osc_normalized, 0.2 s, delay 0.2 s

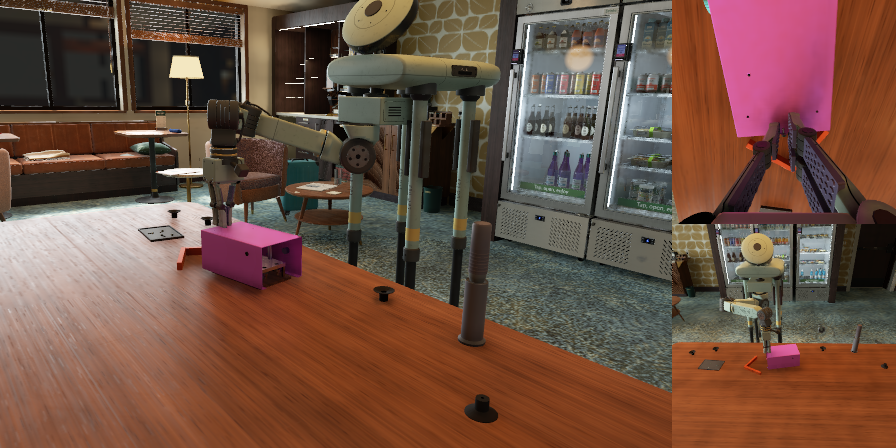R 740 111 121, 3 0 -100, 99 13 3, 10. Base. Camera 1307 1246 419, -61 -76 -24, -78 62 2

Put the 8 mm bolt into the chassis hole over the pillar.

[0.000, 0.000, 0.025, 0.000, 0.000, 0.000, 0.83, 0.000, 0.000, 0.000]
